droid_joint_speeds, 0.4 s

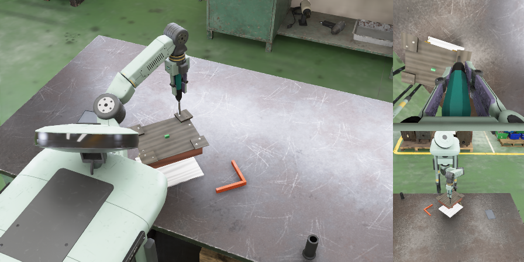R joints -41 115 77 61 73 114 -90, 798 67 339, -2 0 -100, 89 -46 -2, 27. Torso joints 617. Base. Camera -470 -560 1448, 67 29 -69, 39 -92 -1

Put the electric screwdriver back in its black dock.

[0.01, 0.02, -0.01, 0.01, -0.02, 0.02, -0.03, 1.00, 0.000, 0.000, 0.000, 0.000]
